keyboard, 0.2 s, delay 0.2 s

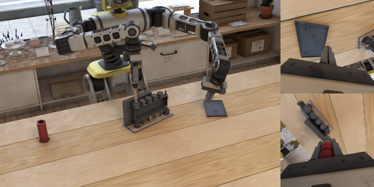R -50 729 1508, 0 100 -1, 19 -1 -98, 31. L 287 934 1637, -26 94 20, -96 -28 3, 2. Base. Camera 1752, -2 47 88, 100 4 0

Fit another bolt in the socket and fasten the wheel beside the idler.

R> f1 x10 L> a20 r15 w9 k11 e11 j9 x2
